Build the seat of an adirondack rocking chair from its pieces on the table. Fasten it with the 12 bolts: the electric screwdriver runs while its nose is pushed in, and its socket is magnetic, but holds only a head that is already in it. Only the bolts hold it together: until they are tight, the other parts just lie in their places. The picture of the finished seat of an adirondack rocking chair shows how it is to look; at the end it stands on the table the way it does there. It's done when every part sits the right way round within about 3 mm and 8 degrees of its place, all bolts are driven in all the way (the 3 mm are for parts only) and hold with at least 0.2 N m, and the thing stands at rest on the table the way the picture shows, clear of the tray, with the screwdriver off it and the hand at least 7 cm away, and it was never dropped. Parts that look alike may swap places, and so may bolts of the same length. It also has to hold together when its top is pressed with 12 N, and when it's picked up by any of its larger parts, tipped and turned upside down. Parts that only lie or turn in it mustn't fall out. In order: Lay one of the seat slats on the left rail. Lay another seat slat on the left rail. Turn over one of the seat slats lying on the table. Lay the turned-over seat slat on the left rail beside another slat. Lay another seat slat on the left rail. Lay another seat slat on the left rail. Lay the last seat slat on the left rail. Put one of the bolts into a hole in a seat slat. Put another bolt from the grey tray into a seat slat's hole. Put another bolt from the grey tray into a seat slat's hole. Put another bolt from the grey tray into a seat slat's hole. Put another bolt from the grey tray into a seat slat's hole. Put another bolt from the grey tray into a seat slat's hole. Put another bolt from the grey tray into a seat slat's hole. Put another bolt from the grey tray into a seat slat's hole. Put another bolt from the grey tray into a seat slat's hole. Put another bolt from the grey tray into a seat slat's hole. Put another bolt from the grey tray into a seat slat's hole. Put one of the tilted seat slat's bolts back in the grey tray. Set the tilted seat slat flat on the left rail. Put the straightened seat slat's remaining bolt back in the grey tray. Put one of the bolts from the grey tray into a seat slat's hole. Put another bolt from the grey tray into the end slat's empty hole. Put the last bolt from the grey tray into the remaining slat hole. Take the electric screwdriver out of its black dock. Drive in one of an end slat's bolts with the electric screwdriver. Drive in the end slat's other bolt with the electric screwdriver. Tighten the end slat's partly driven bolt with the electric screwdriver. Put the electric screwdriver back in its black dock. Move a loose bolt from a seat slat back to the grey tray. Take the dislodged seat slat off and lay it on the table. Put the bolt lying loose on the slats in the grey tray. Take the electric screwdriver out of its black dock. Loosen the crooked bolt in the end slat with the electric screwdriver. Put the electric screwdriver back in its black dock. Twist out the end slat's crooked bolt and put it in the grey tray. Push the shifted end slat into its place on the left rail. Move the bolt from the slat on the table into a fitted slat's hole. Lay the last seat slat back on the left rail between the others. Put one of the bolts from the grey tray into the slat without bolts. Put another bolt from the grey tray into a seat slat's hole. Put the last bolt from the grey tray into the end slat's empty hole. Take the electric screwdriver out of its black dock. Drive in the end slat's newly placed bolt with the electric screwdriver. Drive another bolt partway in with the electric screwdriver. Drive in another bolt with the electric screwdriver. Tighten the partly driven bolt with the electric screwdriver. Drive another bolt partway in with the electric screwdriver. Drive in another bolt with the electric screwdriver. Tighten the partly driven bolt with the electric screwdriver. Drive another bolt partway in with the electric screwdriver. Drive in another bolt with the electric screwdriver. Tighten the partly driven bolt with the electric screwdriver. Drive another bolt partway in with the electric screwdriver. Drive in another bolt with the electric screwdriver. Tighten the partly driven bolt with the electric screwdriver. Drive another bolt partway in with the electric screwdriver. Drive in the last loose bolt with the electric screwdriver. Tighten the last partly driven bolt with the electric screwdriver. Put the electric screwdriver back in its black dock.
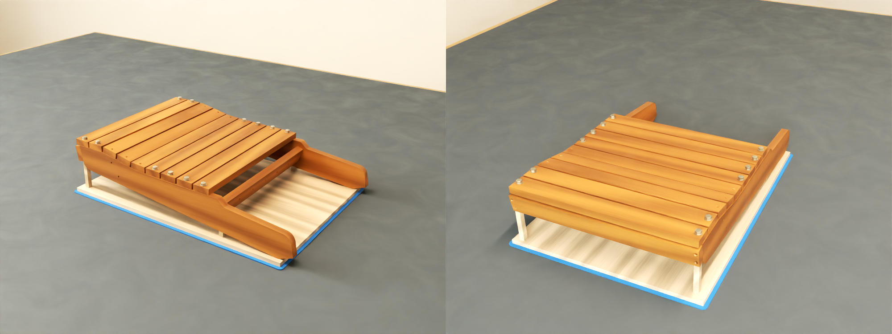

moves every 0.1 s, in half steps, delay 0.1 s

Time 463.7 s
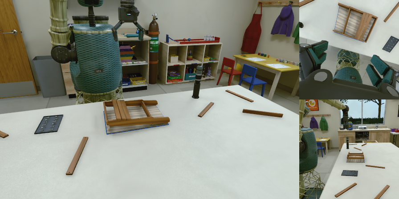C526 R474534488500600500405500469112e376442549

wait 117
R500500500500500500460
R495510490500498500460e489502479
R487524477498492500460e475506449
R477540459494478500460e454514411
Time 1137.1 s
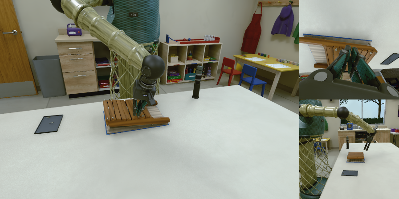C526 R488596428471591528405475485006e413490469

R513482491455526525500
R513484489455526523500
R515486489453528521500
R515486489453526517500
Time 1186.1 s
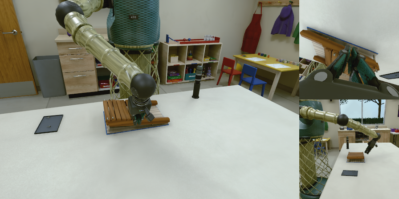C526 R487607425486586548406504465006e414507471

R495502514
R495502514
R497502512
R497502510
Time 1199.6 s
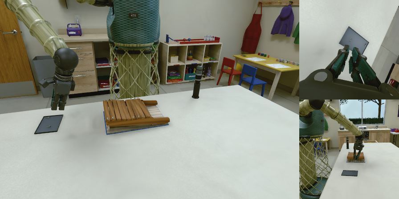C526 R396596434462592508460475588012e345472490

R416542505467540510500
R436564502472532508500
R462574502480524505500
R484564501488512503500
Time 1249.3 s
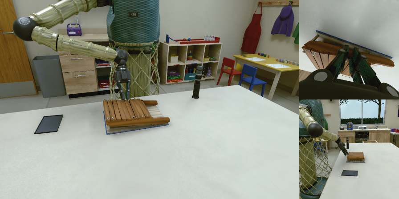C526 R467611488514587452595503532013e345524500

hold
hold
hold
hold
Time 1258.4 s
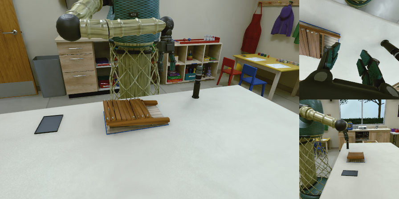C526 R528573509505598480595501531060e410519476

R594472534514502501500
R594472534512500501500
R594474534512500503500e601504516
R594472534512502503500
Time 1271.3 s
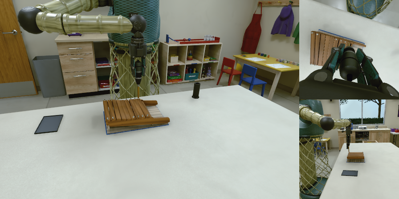C526 R486573486501600500596499529035e365513484

R498500504
hold
R496502500
R498500496
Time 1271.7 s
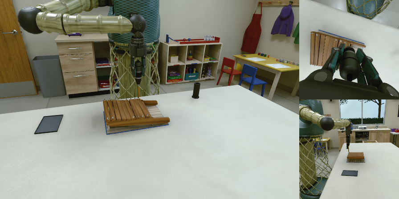C526 R486573487501600500596499529035e365513484

hold
R502502498
hold
hold
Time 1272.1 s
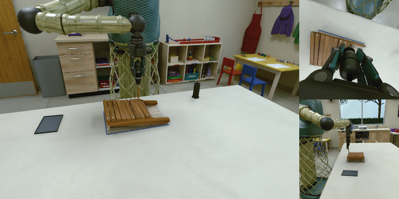C526 R485573486501600501596498529035e364513485

R500504500
hold
hold
hold
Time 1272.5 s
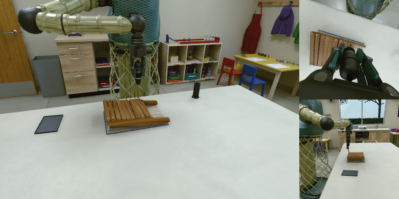C526 R485573486501600501596499529035e365513484

hold
hold
hold
R500500500
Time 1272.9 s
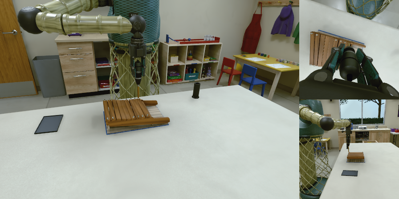C526 R485573486501600501596499529035e364513484

R500498500
R500496500
R500494500
hold
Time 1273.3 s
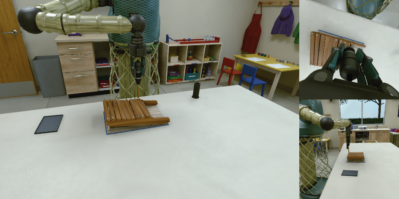C526 R485573486501600501596499529035e364513484

R502494502
R502496502
hold
hold
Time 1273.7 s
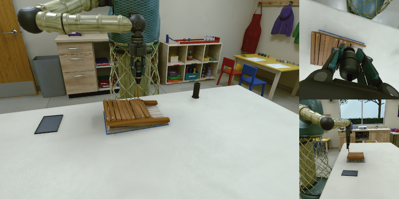C526 R485573486501600500596499529035e365512484

hold
R500492500
R500486502e498502502
R500480502
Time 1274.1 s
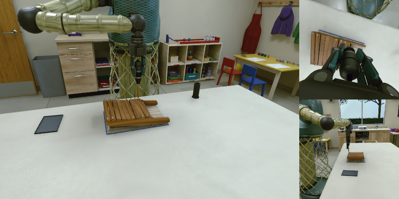C526 R485572486501600500596499529035e365512484

R502478502
R502484500
hold
R500496500
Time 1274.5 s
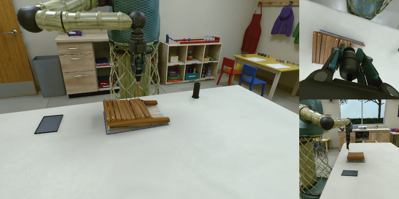C526 R486569486501600500596499529035e365511484

hold
hold
hold
hold
hold
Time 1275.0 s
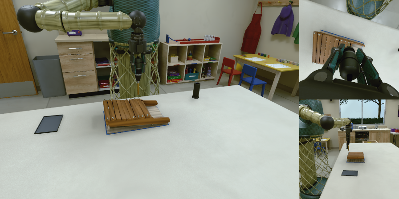C526 R485569486501600500596499529035e365511484

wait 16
R504496504
R510492505
R512492507
R512498507
R508502505
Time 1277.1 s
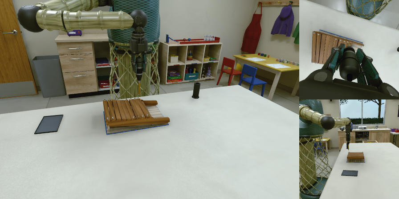C526 R487568487501600500596499529035e366511483

hold
hold
hold
R502498502
hold
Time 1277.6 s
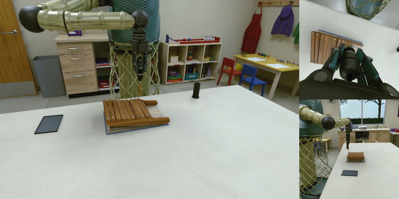C526 R488568488501600500596499529035e367511483

hold
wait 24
R498498500
R490498497
R484502493
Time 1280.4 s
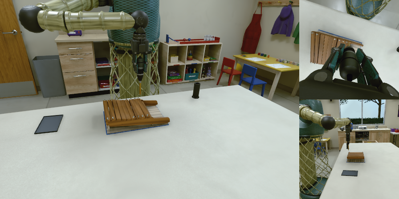C526 R488568488501600500596499529035e367511483

R488512493
R494522496
R498518498
R500510500
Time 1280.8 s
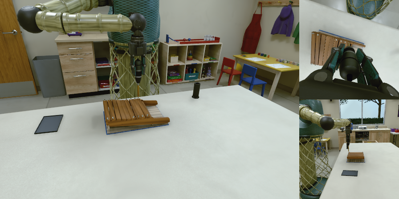C526 R485572487501600500596499529035e365512484

hold
R500502502
hold
hold
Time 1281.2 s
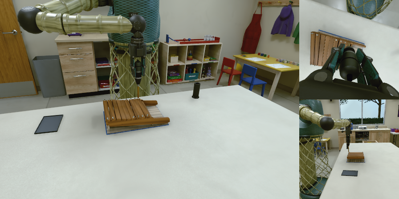C526 R485573487501600500596499529035e365513484

R498500500
R498502498
R498502496
R500502496e500508502
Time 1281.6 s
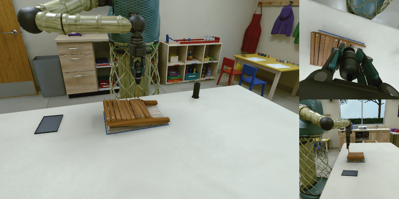C526 R485573486501600501596499529035e364513485

R502500496
R504500498500500500500
R504498498
R506498500
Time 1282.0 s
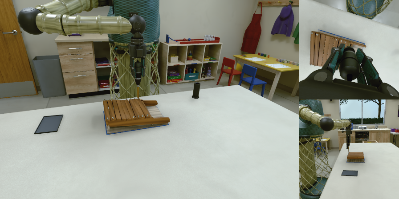C526 R485574486501600501596499529035e364514485

hold
R504498502
R502498504
R502498506
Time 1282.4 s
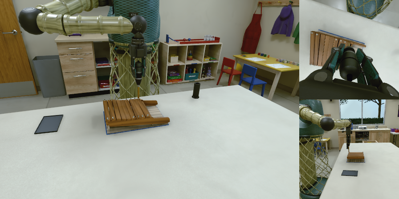C526 R486574486500600501596500529035e365514484

R500498506
R498498504
hold
R498496502
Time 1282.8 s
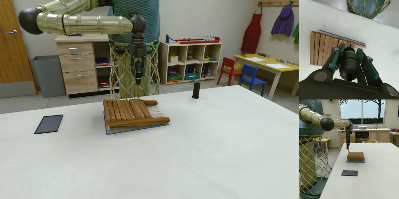C526 R486574486500600500596500529035e365513484

R498496500
R498496498
R498498496
R500498496
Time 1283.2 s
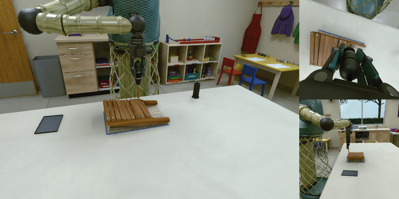C526 R485574486501600500596499529035e364513485

R504496498
R506498500
R504498502
R502498504
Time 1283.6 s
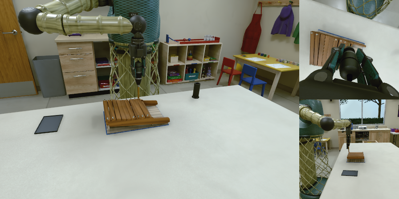C526 R486574486501600501596499529035e365513484

R500498504
R498498504
R498498502
R498500500
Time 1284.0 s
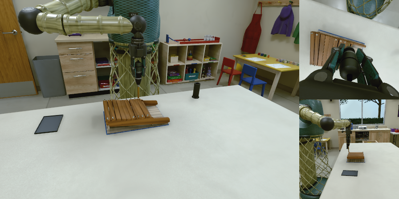C526 R486574486501600500596499529035e365513484

R500500498
hold
R502500500
R502502502
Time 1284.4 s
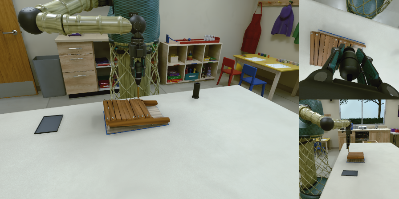C526 R485574486501600500596499529035e365513485

hold
hold
hold
hold
hold
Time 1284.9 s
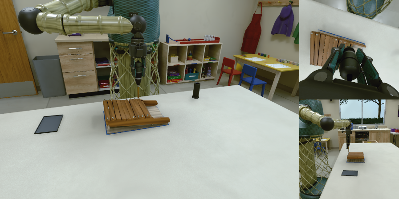C526 R486574486500600500596500529035e365513484

hold
R500504500
R500506500
hold
hold
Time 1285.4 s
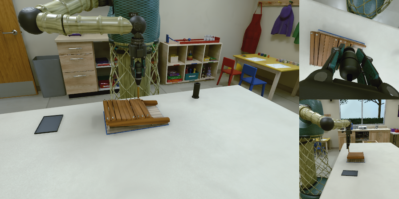C526 R486574486501600500596499529035e365513485

hold
hold
hold
hold
